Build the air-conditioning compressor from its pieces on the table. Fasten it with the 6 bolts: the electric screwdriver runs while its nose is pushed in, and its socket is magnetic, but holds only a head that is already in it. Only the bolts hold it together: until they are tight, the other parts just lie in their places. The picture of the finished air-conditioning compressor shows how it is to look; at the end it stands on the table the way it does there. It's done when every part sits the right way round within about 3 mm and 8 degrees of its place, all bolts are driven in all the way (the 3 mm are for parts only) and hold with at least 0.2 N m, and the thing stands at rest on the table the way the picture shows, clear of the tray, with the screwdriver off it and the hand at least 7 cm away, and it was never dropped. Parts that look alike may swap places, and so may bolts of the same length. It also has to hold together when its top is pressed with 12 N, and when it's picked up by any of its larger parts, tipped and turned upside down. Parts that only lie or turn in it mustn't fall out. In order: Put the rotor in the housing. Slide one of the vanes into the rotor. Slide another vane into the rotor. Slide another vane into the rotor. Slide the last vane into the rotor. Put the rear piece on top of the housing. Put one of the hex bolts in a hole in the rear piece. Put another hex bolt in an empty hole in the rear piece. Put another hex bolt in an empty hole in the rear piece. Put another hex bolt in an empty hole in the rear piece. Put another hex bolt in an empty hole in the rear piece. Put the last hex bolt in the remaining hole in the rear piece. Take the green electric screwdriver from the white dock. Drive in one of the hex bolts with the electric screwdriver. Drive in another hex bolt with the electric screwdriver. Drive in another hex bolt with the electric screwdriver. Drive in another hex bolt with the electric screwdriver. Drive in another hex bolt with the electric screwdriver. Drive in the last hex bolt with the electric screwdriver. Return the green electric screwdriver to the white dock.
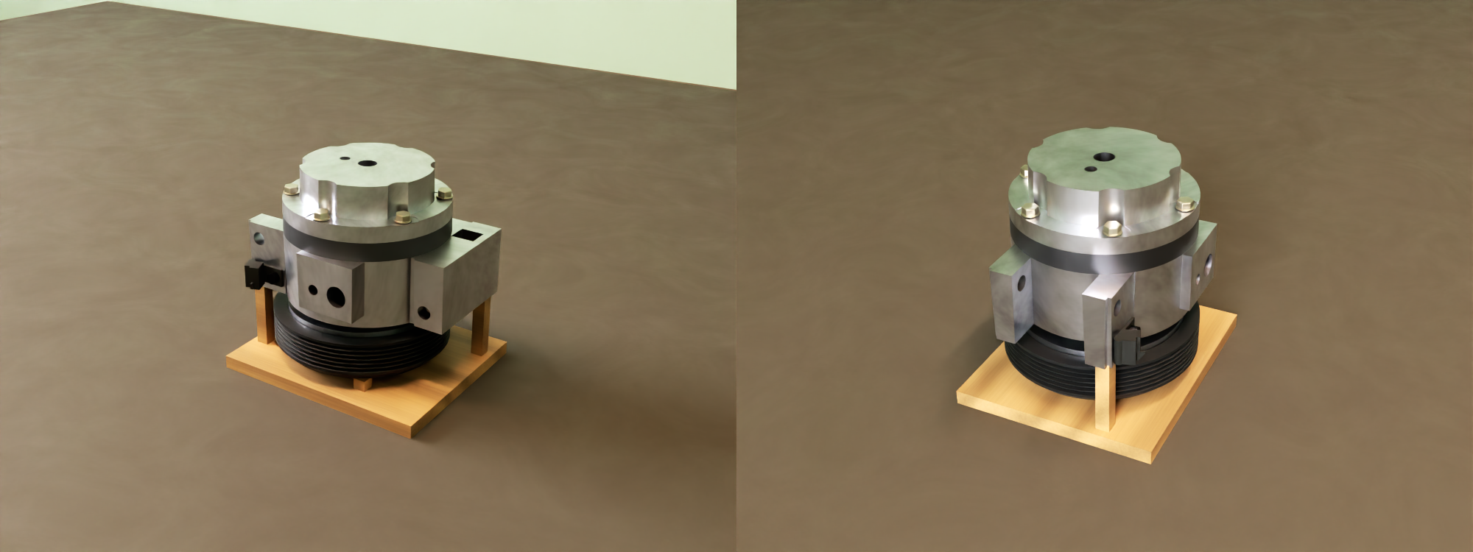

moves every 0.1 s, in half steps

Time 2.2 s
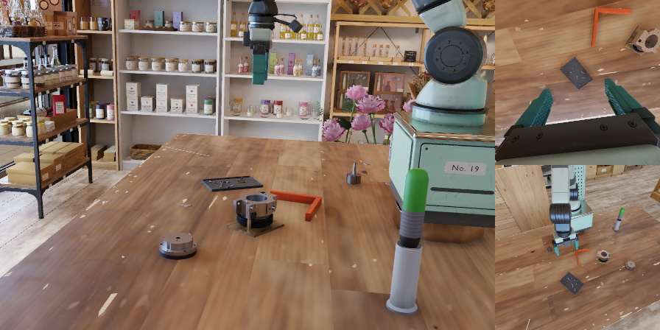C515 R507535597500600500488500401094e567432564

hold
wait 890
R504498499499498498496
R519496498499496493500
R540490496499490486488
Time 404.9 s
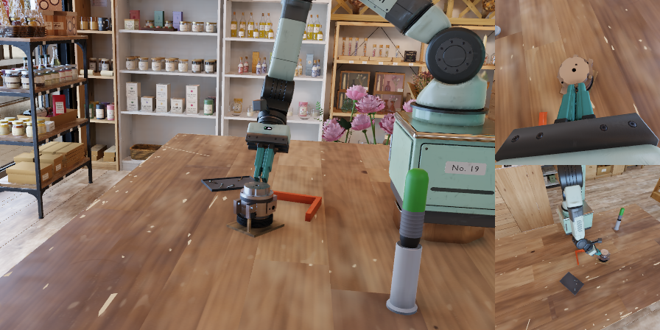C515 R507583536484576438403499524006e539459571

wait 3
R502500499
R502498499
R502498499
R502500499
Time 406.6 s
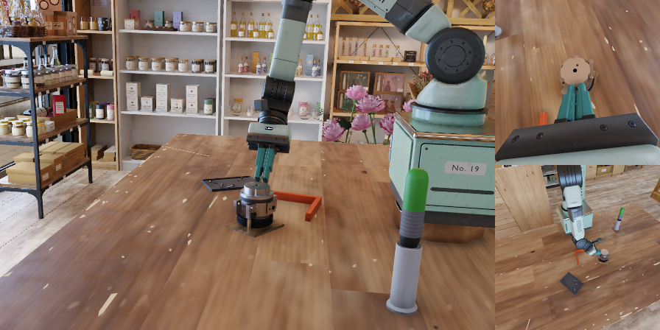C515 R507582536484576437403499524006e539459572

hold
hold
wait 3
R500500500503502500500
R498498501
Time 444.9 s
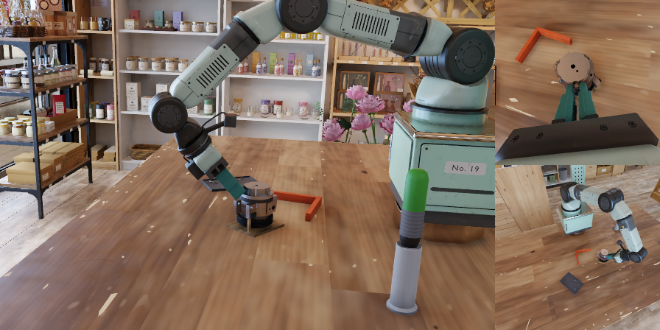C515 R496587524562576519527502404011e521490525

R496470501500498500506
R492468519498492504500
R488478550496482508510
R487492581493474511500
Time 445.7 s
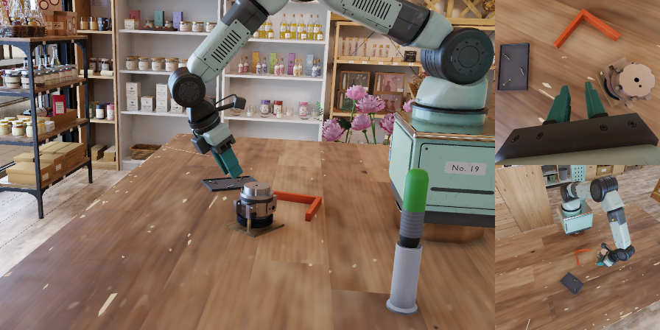C515 R492582548544586525550500414028e525473538

R492512606476482537500
R493516607473484539500
R497522599469484542500
R501532596466486544500
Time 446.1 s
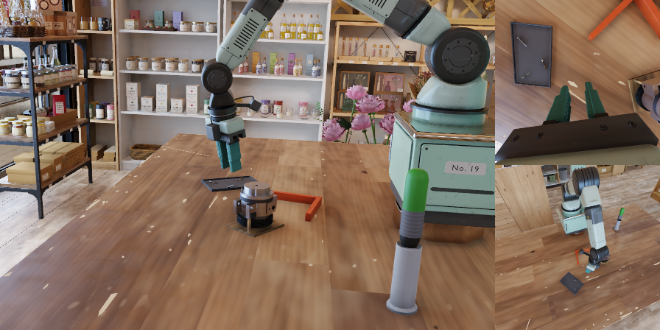C515 R490586571516598512562499421028e532464561

R505538593463488544500e561510665
R506540585464490541500
R501536566467492536500
R497534545477496526500
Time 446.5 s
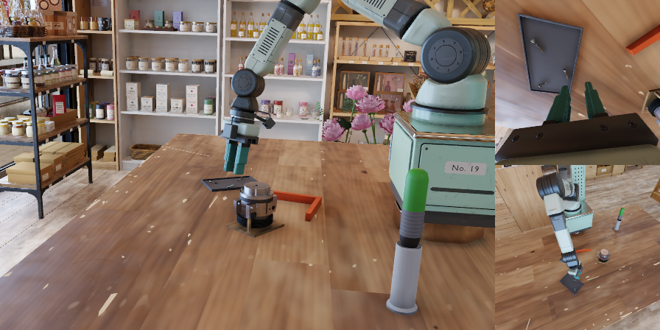C515 R491594589486598487568500427028e547470596

R497532525488498514500
R497522505
R500512503
hold
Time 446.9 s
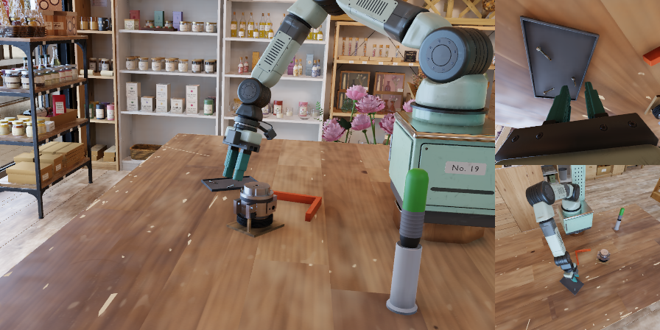C515 R491599594477595479570500428028e551477604

hold
hold
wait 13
R500500500498500501503
R500500500495500504500
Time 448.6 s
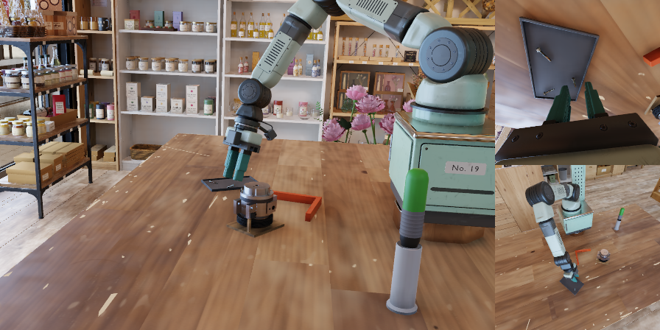C515 R491600594477595478569500428028e551477604

R498502501492500509494
R496502501486500514494
R497504502482498519500
R497502502477498523495
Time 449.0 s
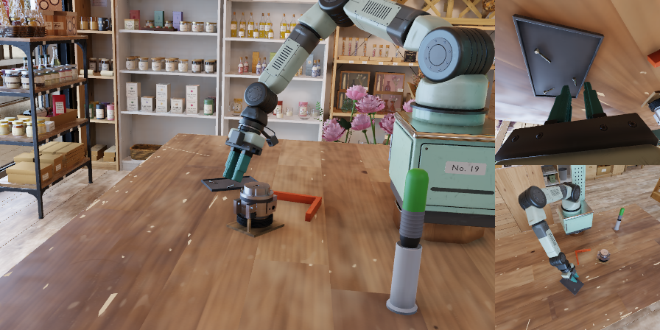C515 R490600594467589468570500429025e559483614

R498502501476500524500
R498502504476500524500
R498502504479500522495
R500506503484500518500
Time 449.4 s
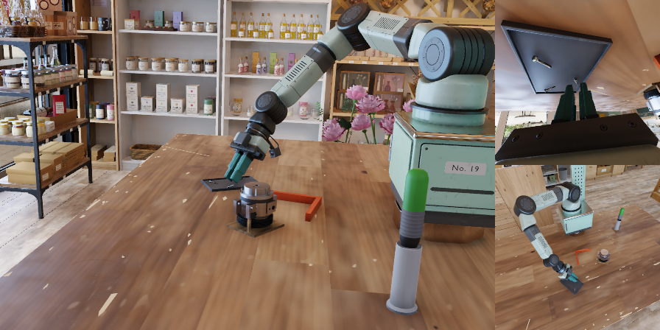C515 R490600595455577455570500429012e575498626

R500508500487500513500
R498510501
R500512503
R502510499
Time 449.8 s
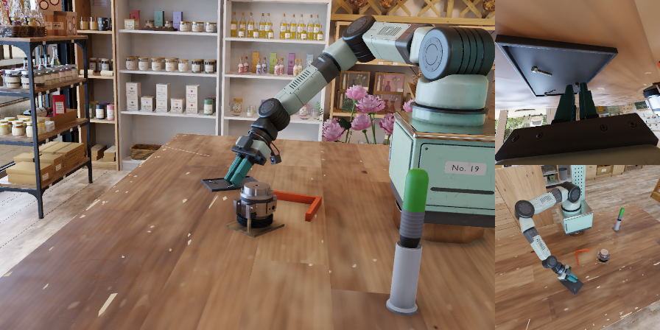C515 R490603595451572451570500429012e580506629

R502506499
hold
R500502500500500500496
hold
R500502500500500500496
hold
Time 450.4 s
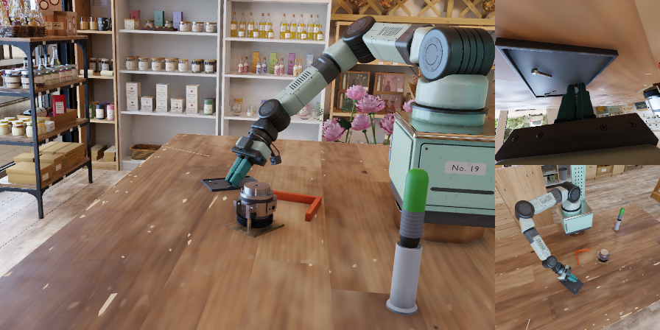C515 R490603595450572451570500429007e580507629

R502502499500500500497
hold
hold
R500502500500500500504
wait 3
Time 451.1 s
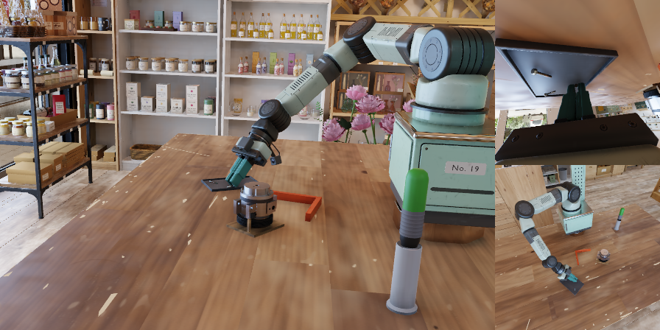C515 R490603595450571451570500429006e580507629

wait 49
R499496498
R499480498
R500460490505498496500
R500444474510494490500
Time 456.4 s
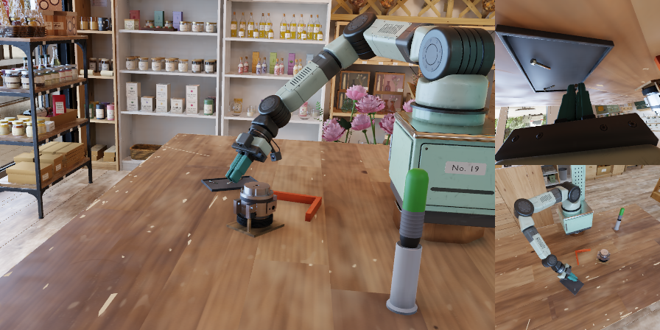C515 R490599594451573452570500429006e579502628

R500440454515490483500e441384455
R501440440521488478500
R504442428529486475500
R507438421532484472500
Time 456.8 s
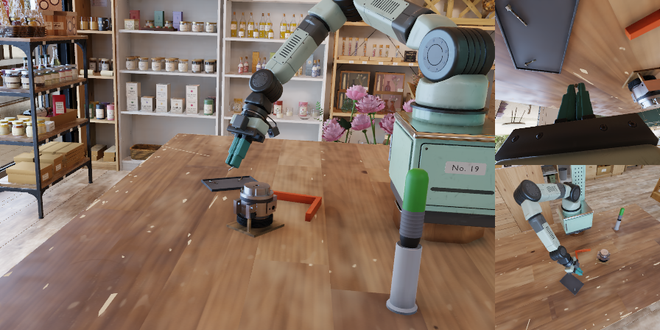C515 R490588584464583458575500434006e564475614

R510442416535484473500
R514452408538482470500
R515462402541482471500
R511474405542482472500
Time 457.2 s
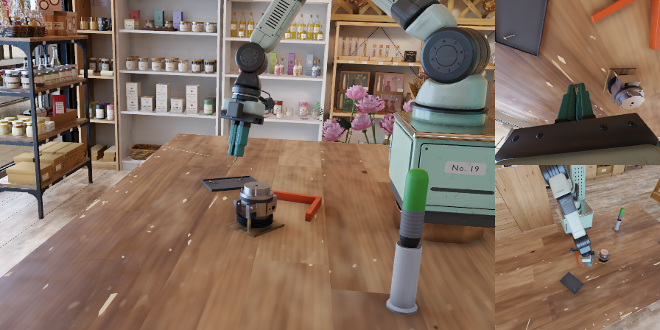C515 R493576563489598483584500445006e548453579

R514484410543482474500
R515490409546480474500
R518494410549480474500e471508347
R520500403551480478500
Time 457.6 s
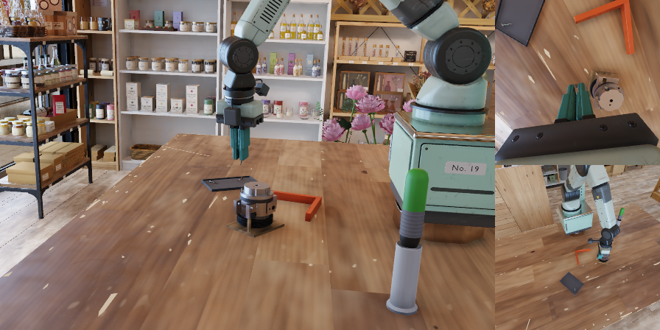C515 R496573544507599515590500457006e541450544

R523506403552480479500
R523514406552480482500
R520518416549482484500
R519520427541484488500
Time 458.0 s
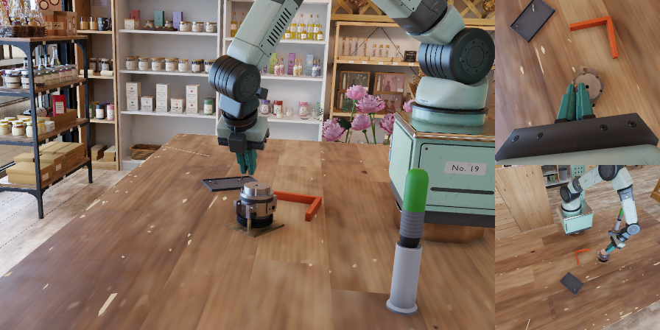C515 R501575525515585551596501470006e537460515

R515522448529488492500
R508528471515494496500
R501528492
R500518497
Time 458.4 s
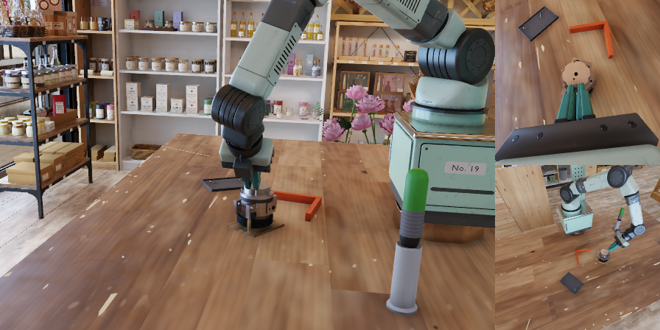C515 R503580518515576563597501476006e536469504

hold
hold
hold
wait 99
R499504498
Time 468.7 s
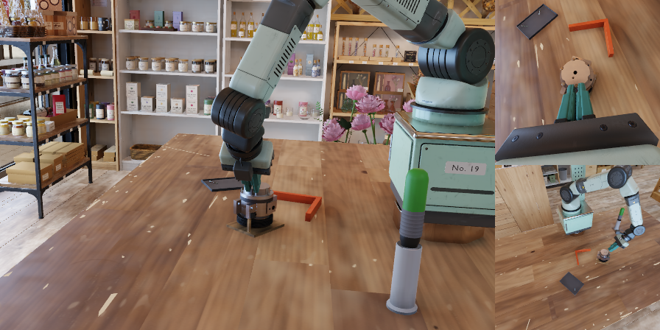C515 R503581518515576563597501476006e536470504

R499508498
R499508498
R499506498
R500504497
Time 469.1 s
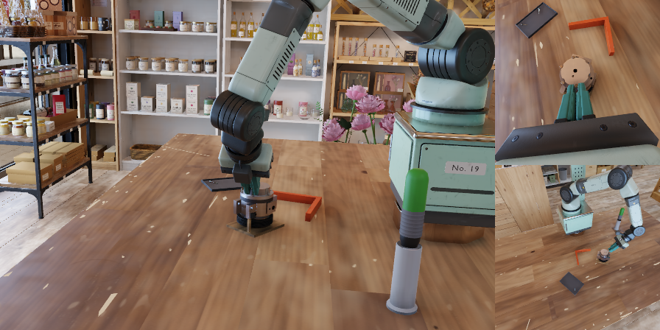C515 R503582517515576563597501476006e536471503

hold
R502502499
R502504499
R502504499
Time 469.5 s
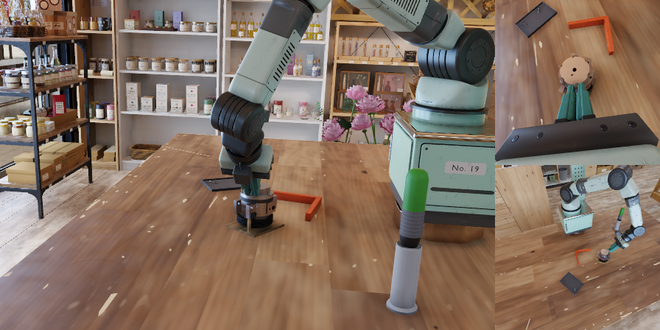C515 R503582517515576563597501476006e536471503

R500506500
R500508500
R500500500500500500500
hold
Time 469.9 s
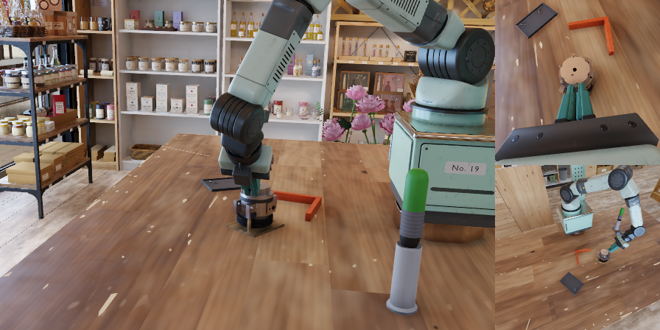C515 R503582517515576564597501476006e536472503

R501500502498500501500
hold
hold
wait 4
R500498500
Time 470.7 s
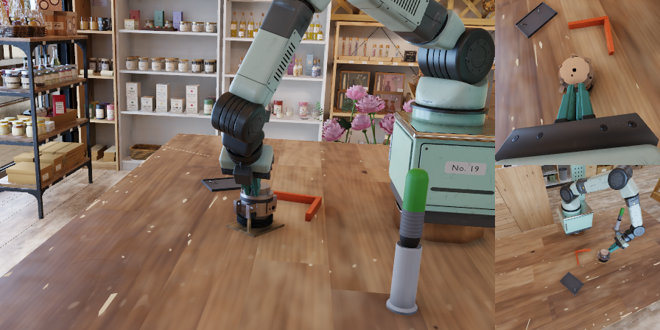C515 R503582517515576563597501476006e536471503

R501498502
R501500502
R498504501
hold
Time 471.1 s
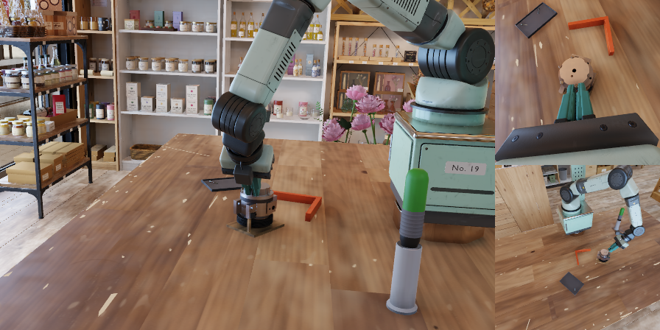C515 R503582517515576563597501476006e536471503

R500504500
R500506500
hold
R500500500500500500500
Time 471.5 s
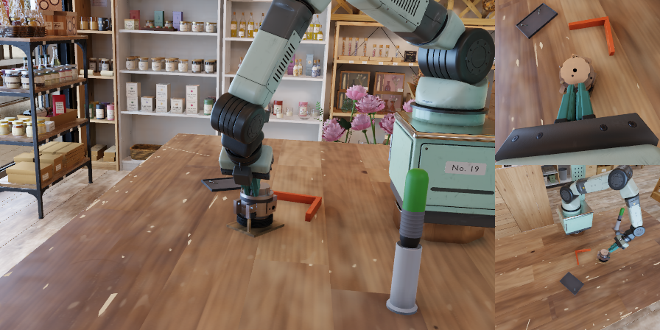C515 R503582517515576564597502476006e536472503

hold
hold
hold
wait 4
R500500500497500500500
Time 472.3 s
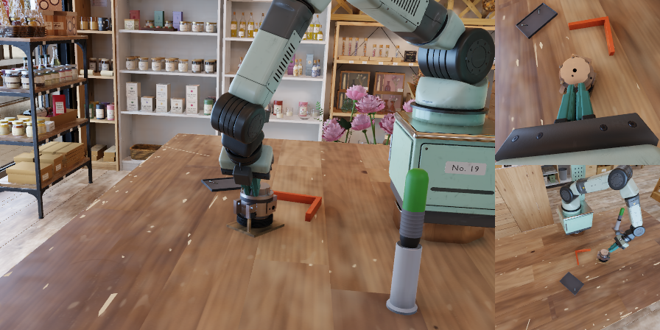C515 R503582517515576563597502476006e536471503

R500498500
R499496498
hold
R500500500
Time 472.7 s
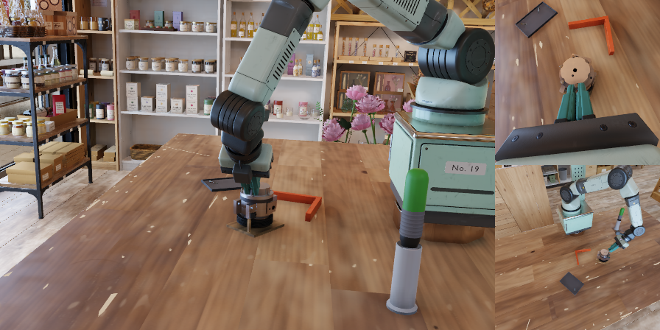C515 R503582517515577563597501476006e536471503

R500502500
R500504500
R500504500
hold
R500504500
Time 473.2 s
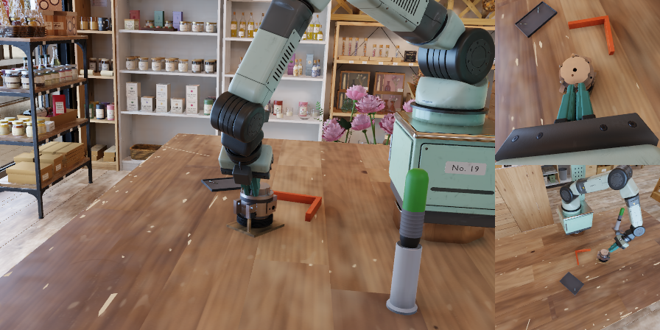C515 R503582517515576563597501476006e536471503

R500506500
R503510500
R500500500500500500500
hold
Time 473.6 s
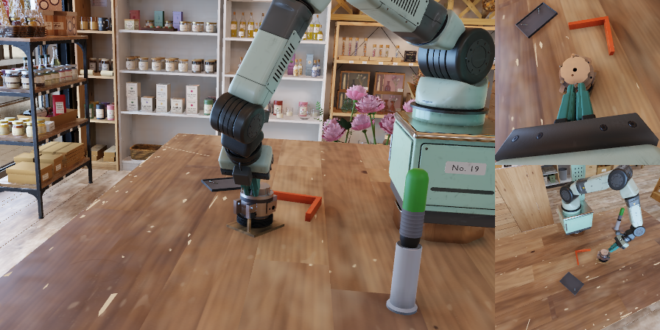C515 R503582517515576563597501476006e536472503

hold
hold
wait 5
R500494500
R500488500
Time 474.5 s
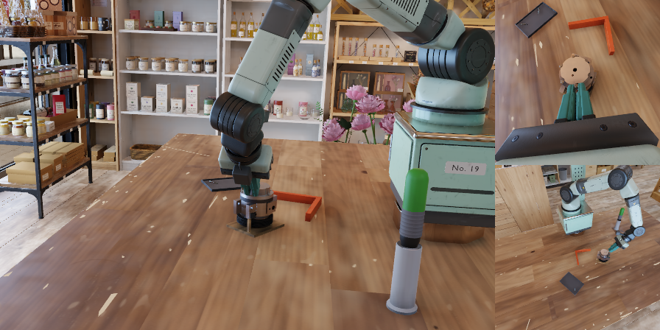C515 R503582517515576563597501476006e536471503

hold
hold
hold
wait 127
R500500500498500501500
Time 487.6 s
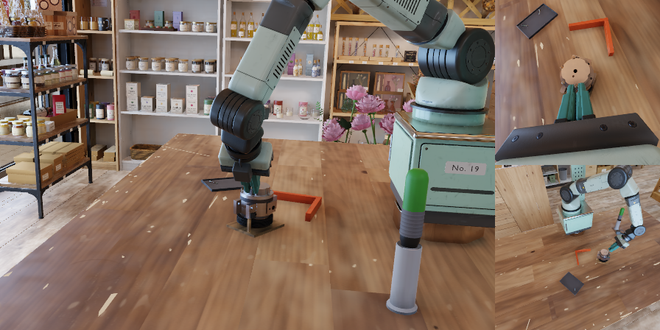C515 R503581517515576563597501476006e536470503

R499500498500500503500
R499500498501500504500
R500502500
R501502502500500503500
